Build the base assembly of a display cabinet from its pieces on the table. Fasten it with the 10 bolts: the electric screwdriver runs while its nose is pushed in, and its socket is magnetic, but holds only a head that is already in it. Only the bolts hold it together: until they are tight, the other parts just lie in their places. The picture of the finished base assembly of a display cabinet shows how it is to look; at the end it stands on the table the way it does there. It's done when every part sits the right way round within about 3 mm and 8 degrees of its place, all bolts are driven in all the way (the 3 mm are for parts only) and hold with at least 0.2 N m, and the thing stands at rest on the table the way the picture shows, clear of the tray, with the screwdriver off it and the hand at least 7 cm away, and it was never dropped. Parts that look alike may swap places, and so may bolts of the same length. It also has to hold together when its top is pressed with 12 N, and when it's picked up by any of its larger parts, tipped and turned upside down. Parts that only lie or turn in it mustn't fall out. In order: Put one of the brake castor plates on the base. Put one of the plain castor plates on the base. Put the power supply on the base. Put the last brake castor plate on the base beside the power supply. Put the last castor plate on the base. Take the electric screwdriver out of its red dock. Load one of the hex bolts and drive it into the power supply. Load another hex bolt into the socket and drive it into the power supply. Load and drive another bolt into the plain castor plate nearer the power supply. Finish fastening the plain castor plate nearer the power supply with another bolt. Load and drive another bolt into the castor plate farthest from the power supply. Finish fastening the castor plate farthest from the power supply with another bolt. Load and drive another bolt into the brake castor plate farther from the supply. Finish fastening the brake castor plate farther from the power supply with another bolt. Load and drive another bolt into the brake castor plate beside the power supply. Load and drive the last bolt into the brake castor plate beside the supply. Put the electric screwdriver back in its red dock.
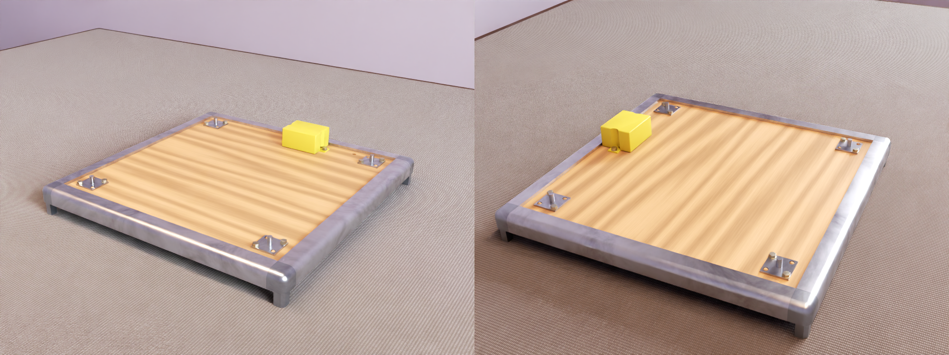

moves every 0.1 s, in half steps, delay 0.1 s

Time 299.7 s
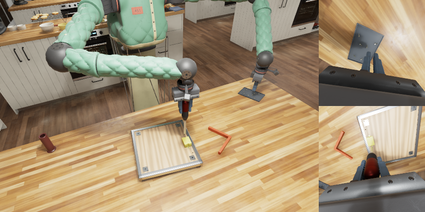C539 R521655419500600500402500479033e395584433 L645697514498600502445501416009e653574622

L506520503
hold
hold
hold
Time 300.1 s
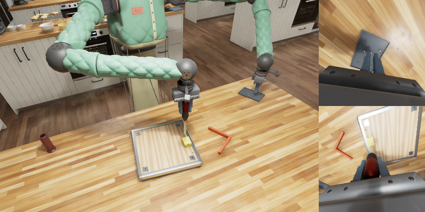C539 R521655419500600500402500479033e395584433 L647701515499600502445501416009e653575621

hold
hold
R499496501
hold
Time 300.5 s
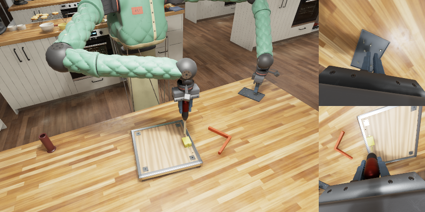C539 R521655419500600500402500479033e395584433 L647701515499600501445501416009e653575621

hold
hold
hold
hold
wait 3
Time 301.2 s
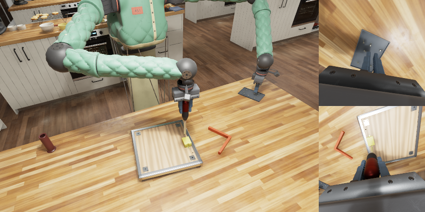C539 R521655419500600500402500479033e395584433 L647701515499600501445501416009e653575621

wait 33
L493496501500492500500
L482496504500468500500
L470496506499446499500
L464496509500436497500
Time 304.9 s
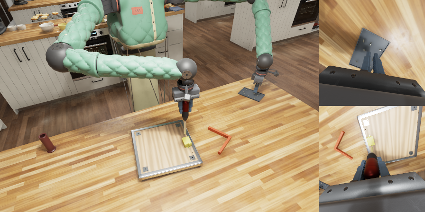C539 R521655419500600500402500479033e395584433 L644701515499600501459501409009e653576622

L466496508500444500500e500506483
L480498505500468500500
hold
hold
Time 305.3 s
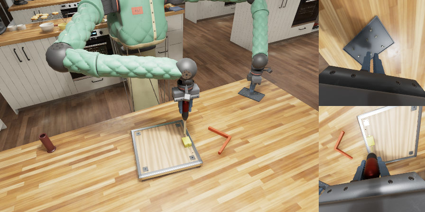C539 R521655419500600500402500479033e395584433 L640701516499600501489501401009e653575622

hold
hold
hold
hold
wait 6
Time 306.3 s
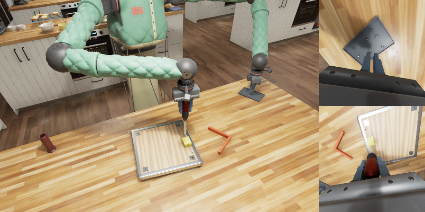C539 R521655419500600500402500479033e395584433 L640701516499600501489501401009e653575622

hold
hold
hold
hold
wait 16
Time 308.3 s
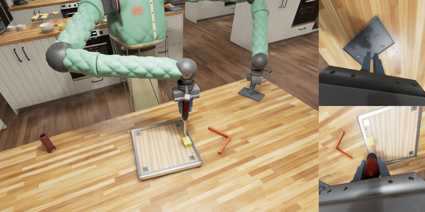C539 R521655419500600500402500479033e395584433 L640701516499600501489501401009e653575622

R499500501 L497500500
R499516501 L496518501
R499530501 L496534501
R499532499501500501500 L496536501
R500522497 L497528500
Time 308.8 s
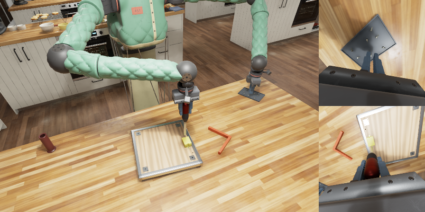C539 R521660419500600500402500479033e396587433 L639706516499600501489501401009e652578619

R497510500
L497502503
hold
hold
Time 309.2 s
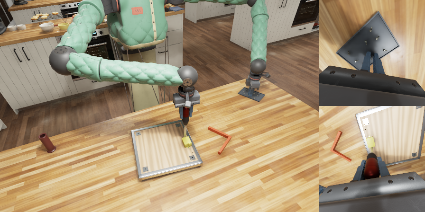C539 R521662419499600501402499479033e396587434 L639709516499600501489501401009e652579619

R499496501
hold
hold
L499496501
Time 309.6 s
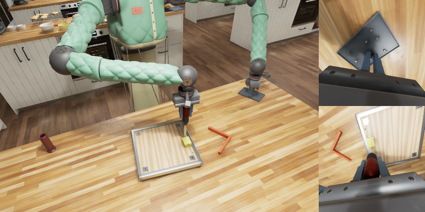C539 R521662419499600501402499479033e397587433 L639709516499600501489501401009e652579618

hold
hold
hold
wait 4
L497498503
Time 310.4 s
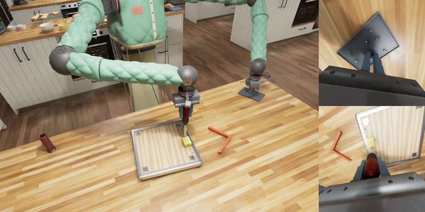C539 R521662419499600501402499479033e397587434 L639709516499600501489501401009e652579618

L497500503
hold
hold
L499496501500502500497
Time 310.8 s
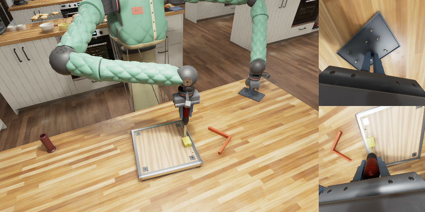C539 R521662419499600501402499479033e397587433 L639710516499600501489501401009e652579618

hold
hold
L497496503500500500497
hold
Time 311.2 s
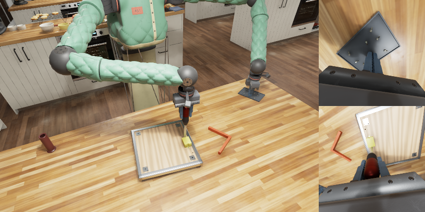C539 R521662419499600501402499479033e397587434 L639710516499600501488501401002e652579619

hold
L497496500
hold
L497496500499498499508
L499496501
L499496501500500500500
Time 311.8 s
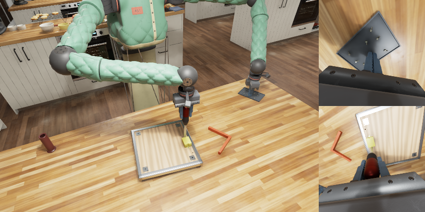C539 R521662419499600501402499479033e397587433 L639710516499600501489501401001e652579619

hold
hold
hold
hold
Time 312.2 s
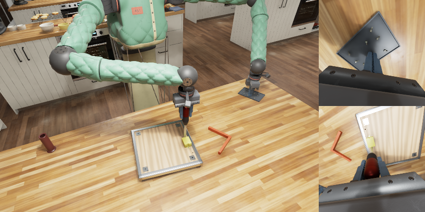C539 R521662419499600501402499479033e397587433 L639710516499600501489501401002e652579619

hold
hold
L497490503500500500492
L497478503
L499466501
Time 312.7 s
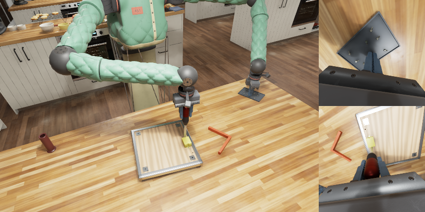C539 R521662419499600501402499479033e397587433 L639708516499600501489501401002e652578620

L497460500
L496466498
hold
hold
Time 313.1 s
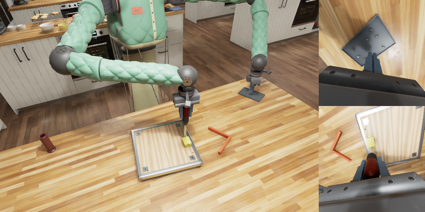C539 R521662419499600501402499479033e397587434 L639702516499600501489501401001e652577622

hold
L499496501
hold
hold
hold
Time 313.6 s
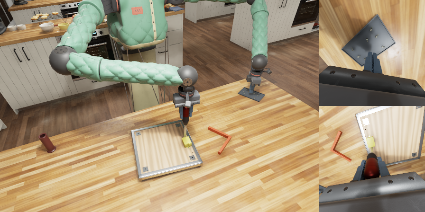C539 R521662419499600501402499479033e397587433 L639702516499600501489501401001e652577622

hold
hold
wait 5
R497496500
R496502498
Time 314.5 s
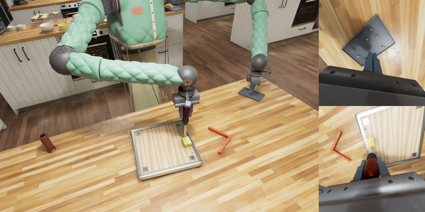C539 R521662419499600501402499479033e397587434 L639703516499600501489501401001e652577622

R496506498
R499504499
R499498499
R499498501
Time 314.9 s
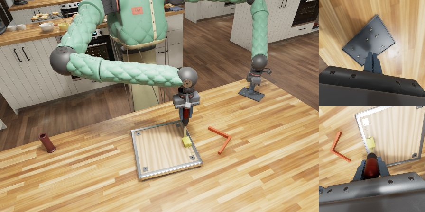C539 R521664418499600501402499479033e397588434 L639702516499600501489501401001e652577622

hold
hold
R498494504
hold
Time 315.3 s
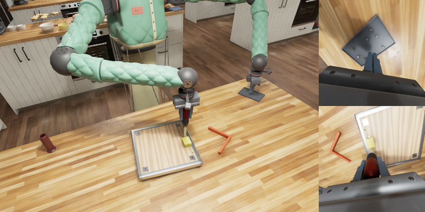C539 R521664418499600500402499479033e397588434 L639703516499600501489501401001e652577622

R496496504
R494498503
hold
R496498501
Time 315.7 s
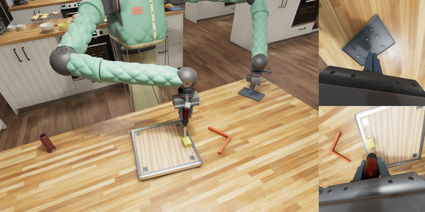C539 R521664419499600500402499479033e396588434 L639702516499600501489501401001e652577622

R496498498
hold
R499498499
R499498501
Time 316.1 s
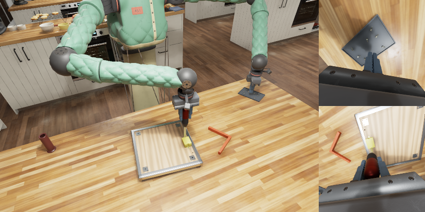C539 R521665418500600501402500479033e396589434 L639703516499600501489501401001e652577622

R500498503
hold
hold
hold
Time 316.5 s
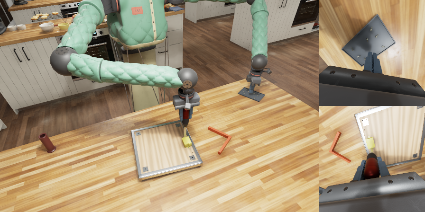C539 R521665418499600500402499479033e397588434 L639703516499600501489501401001e652577622

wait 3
Re510524504
Le500500480
hold
hold
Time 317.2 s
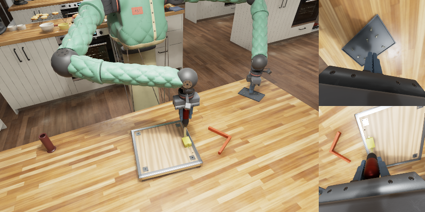C539 R521665418499600500402499479033e397590434 L639702516499600501489501401001e652576621

hold
hold
hold
hold
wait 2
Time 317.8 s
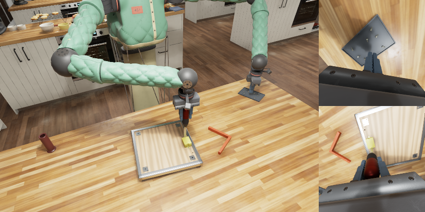C539 R521665418499600500402499479033e397590434 L639703516499600501489501401001e652576621

hold
R497500503
R496502501
R496504501
hold
R497504503
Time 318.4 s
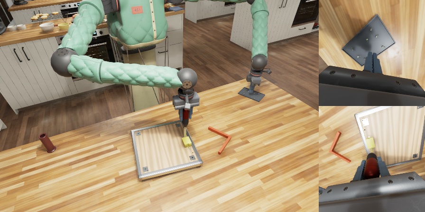C539 R521665418499600500402499479033e396590434 L639702516499600501489501401001e652576621

hold
hold
R494504503
hold
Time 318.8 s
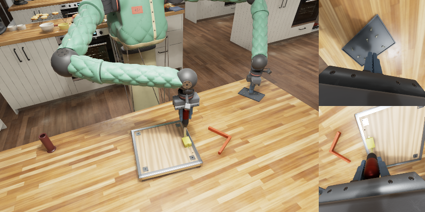C539 R521665419499600500402499479033e396590434 L639703516499600501489501401001e652576621

R496504501
hold
R497504503
hold
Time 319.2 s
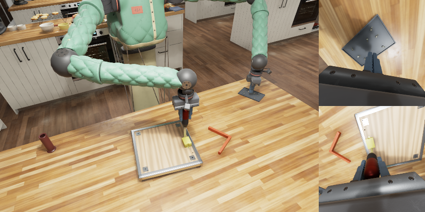C539 R521666418500600500402500479033e396591434 L639703516499600501489501401001e652576621

hold
hold
R494504503
hold
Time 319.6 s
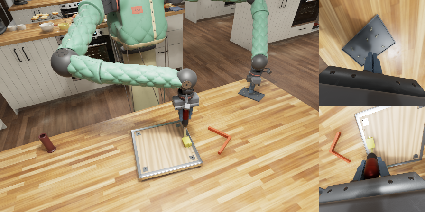C539 R521666419500600500402500479033e396591434 L639702516499600501489501401001e652576621

R496504501
hold
hold
R497504503
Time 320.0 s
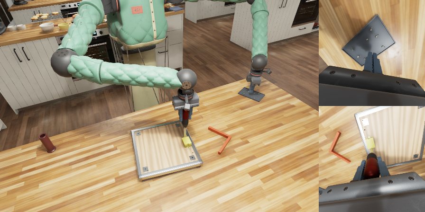C539 R521666418500600500402500479033e396591434 L639703516499600501489501401001e652576621

R496506504
hold
hold
hold
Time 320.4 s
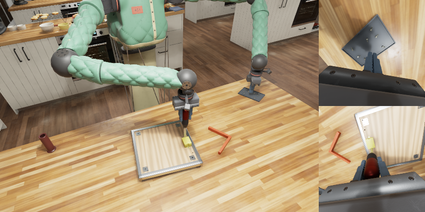C539 R521666419500600500402500479033e396591434 L639702516499600501489501401001e652576621

hold
hold
hold
hold
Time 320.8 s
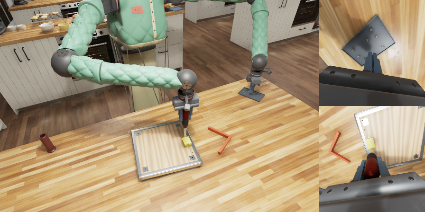C539 R521666419500600500402500479033e396591435 L639703516499600501489501401001e652576621

R496504501
hold
R497506503
hold
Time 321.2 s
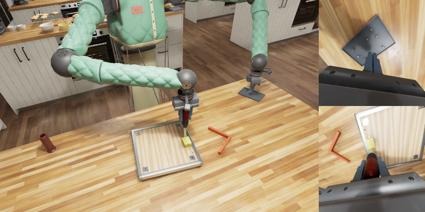C539 R521666418500600500402500479033e396591435 L639702516499600501489501401001e652576621

hold
hold
hold
hold
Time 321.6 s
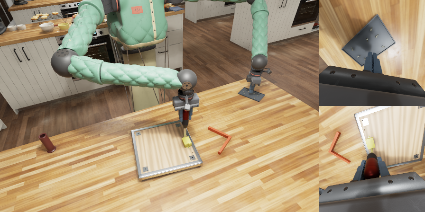C539 R521667419500600500402499479033e397591435 L639702516499600501489501401001e652576621

hold
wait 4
Re511526506
hold
hold
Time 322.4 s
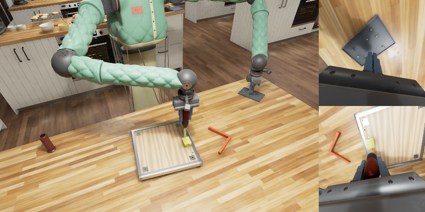C539 R521666419499600500402499479033e396593435 L639703516499600501489501401001e652576621

hold
hold
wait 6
R496504501
R496498501
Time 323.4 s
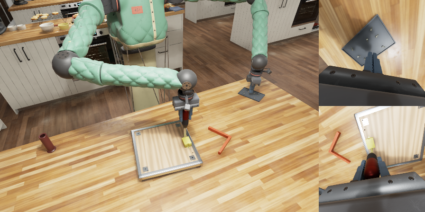C539 R521666418500600500402500479033e396593435 L639702516499600501489501401001e652576621

R497492500
R497486503
R496484504
hold
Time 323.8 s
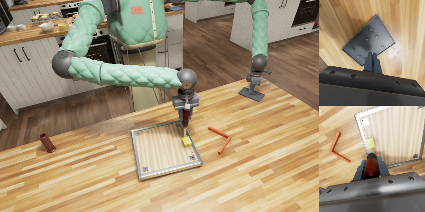C539 R521665418500600500402500479033e396593435 L639703516499600501489501401001e652576621

hold
hold
R499494501
hold
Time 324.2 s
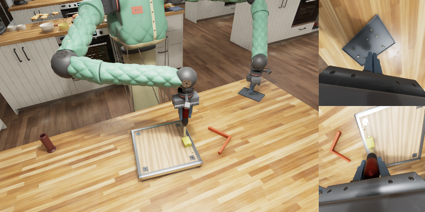C539 R521664419499600501402499479033e396592435 L639702516499600501489501401001e652576621

hold
hold
hold
hold
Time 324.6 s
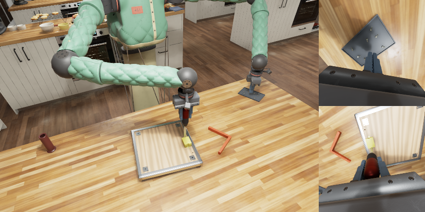C539 R521664419499600501402499479033e396592435 L639702516499600501489501401001e652576621

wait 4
R496492501 L497494500
R497474503 L496482501
R500456503 L490470498
R504446510 L468462487501500501500
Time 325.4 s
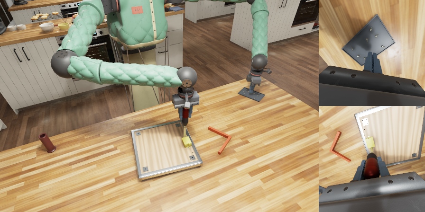C539 R521661419499600501402500479033e396590434 L639701516499600501489501401001e652575622

R508448520500504500500 L443462472504500507500
R512452533500510500500 L419470461510502516500
R516460540500518500500 L409482460514504523500e500516422
R522466546500524500500 L402488455516504531500
